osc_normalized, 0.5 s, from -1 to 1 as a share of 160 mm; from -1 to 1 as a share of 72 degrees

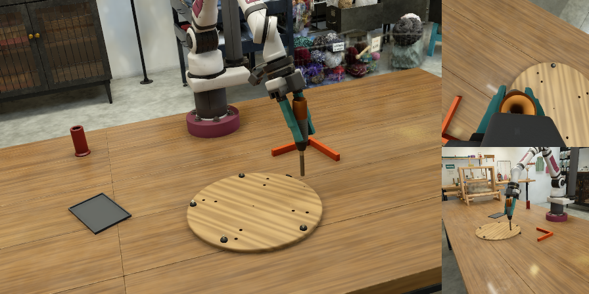R 481 107 160, 35 20 -92, 46 -89 -2, 33. Camera 1395 -280 634, -88 19 -45, 25 96 -10

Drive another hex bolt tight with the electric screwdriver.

[0.327, -0.197, 0.023, 0.001, 0.017, -0.118, 1.00]
